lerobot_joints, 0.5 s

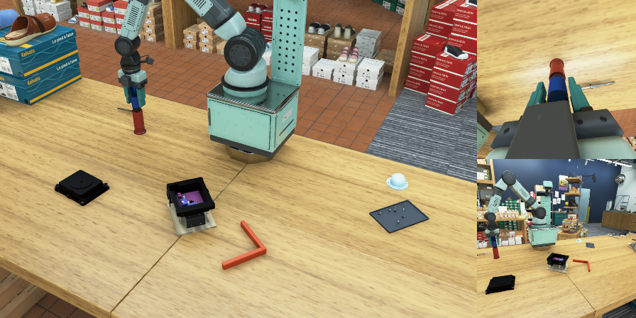R joints 78 39 3 118 -5 23 -72, 100 -436 134, 0 0 -100, 0 -100 0, 46. Camera 1320 669 973, -72 -40 -57, -48 88 0
{"j1.pos": 78.5, "j2.pos": 39.0, "j3.pos": 3.0, "j4.pos": 118.1, "j5.pos": -4.8, "j6.pos": 23.3, "j7.pos": -71.8, "grip.pos": 49}

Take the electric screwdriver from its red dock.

{"j1.pos": 77.7, "j2.pos": 39.4, "j3.pos": 2.3, "j4.pos": 118.2, "j5.pos": -5.1, "j6.pos": 22.6, "j7.pos": -71.2, "grip.pos": 7}
